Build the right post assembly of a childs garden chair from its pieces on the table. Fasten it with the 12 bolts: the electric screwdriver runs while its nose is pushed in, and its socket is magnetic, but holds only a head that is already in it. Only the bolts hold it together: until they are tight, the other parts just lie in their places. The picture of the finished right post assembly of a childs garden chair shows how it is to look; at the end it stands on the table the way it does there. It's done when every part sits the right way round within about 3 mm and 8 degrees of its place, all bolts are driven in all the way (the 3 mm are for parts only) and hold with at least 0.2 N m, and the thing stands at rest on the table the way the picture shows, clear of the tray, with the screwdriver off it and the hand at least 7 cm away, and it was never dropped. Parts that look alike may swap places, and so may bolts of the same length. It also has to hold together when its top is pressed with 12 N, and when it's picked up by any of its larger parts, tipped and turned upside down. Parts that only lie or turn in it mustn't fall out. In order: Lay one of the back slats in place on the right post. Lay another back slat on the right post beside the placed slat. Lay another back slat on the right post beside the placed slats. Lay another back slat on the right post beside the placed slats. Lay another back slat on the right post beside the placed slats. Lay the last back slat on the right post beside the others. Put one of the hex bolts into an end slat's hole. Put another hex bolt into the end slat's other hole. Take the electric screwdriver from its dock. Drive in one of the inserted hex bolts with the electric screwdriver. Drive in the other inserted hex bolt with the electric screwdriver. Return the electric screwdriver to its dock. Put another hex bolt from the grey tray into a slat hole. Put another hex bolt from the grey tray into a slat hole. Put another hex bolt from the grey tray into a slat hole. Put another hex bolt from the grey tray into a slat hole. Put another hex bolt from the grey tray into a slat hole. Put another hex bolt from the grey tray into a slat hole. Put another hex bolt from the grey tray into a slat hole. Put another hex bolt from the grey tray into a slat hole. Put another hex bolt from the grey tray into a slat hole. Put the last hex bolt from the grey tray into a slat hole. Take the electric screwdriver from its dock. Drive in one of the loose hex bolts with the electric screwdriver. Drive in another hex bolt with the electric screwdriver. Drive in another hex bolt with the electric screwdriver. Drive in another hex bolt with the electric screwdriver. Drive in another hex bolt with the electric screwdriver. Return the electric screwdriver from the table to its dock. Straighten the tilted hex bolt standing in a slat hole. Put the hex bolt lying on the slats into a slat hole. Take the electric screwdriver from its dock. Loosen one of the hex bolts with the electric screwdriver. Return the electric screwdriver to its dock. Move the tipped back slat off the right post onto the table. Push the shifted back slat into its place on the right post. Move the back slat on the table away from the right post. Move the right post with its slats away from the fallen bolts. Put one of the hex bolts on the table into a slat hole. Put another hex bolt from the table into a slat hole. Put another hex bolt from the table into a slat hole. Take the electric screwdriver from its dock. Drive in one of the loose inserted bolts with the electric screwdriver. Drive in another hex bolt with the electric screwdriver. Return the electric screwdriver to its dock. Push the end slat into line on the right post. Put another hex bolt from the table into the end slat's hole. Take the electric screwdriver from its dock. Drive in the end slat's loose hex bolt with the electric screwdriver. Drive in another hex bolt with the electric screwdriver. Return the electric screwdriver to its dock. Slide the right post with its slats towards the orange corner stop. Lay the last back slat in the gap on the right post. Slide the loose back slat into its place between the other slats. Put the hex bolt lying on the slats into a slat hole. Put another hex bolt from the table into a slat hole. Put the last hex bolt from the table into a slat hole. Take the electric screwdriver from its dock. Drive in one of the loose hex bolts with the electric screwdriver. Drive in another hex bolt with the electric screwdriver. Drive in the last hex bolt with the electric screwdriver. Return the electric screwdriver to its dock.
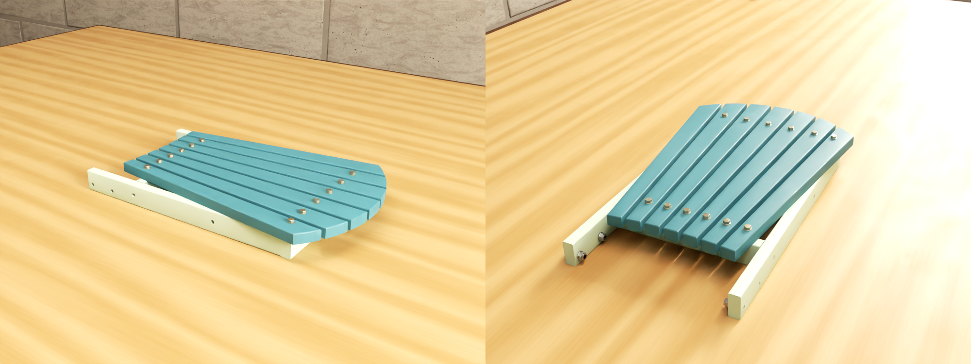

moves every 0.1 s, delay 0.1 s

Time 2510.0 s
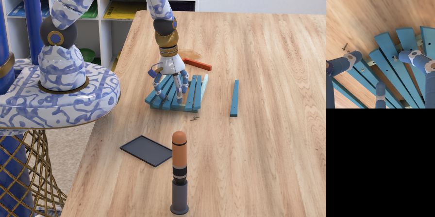C529 R511712657513599496470508595070t500457646i537521647m463522646e472578636

R501499500
R502499499
hold
R502500499
hold
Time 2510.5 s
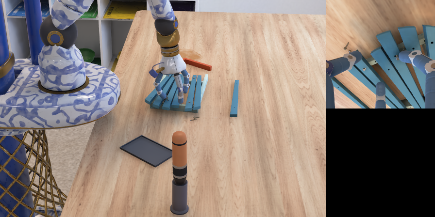C529 R511712657513599496469508595070t500457646i537521647m463522646e472578635

R502500499
hold
R502500499
R502500499
R502500499
